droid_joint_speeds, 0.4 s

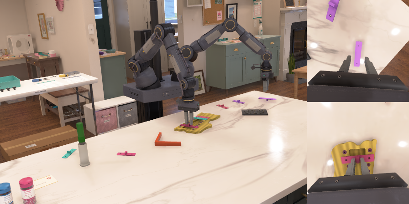R joints -16 58 -22 94 -2 32 74, 500 -170 799, -1 0 -100, -93 -36 0, 16. L joints 32 45 -14 75 -7 48 -12, 451 543 841, 0 0 -100, -41 91 0, 42. Torso joints 540. Base. Camera 1846 -1270 1434, -80 52 -28, 56 83 -7

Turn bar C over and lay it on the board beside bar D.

[0.03, -0.36, -0.02, 0.15, -0.12, 0.18, -0.24, 0.78, 0.07, 0.24, 0.02, -0.16, 0.02, -0.08, -0.02, 0.62, 0.000, 0.000, 0.000, 0.000]
